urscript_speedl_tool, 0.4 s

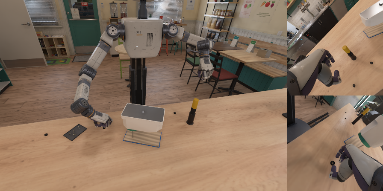R -240 673 657, -1 100 0, 97 1 25, 17, tips 17 25 106, 17 70 108, 6 44 74, -10 40 66, -21 39 59. L 388 414 843, 1 100 0, -7 0 100, 18, tips 17 -24 107, 17 -70 108, 7 -44 74, -10 -40 66, -21 -39 60. Base. Camera 687, 1 55 84, 100 -2 0

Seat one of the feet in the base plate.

speedl(in_tool([-0.006, 0.001, 0.022, 0.00, 0.00, 0.00]), a=5) # right
rq_move(209) # right
set_thumb([0.000, 0.000, 0.000]) # right
set_index([0.000, 0.000, 0.000]) # right
set_middle([0.000, 0.000, 0.000]) # right
set_ring([0.000, 0.000, 0.000]) # right
set_little([0.000, 0.000, 0.000]) # right
speedl(in_tool([0.000, 0.000, 0.000, 0.00, 0.00, 0.00]), a=5) # left
rq_move(208) # left
set_thumb([0.000, 0.000, 0.000]) # left
set_index([0.000, 0.000, 0.000]) # left
set_middle([0.000, 0.000, 0.000]) # left
set_ring([0.000, 0.000, 0.000]) # left
set_little([0.000, 0.000, 0.000]) # left
set_base([0.000, 0.000, 0.000])
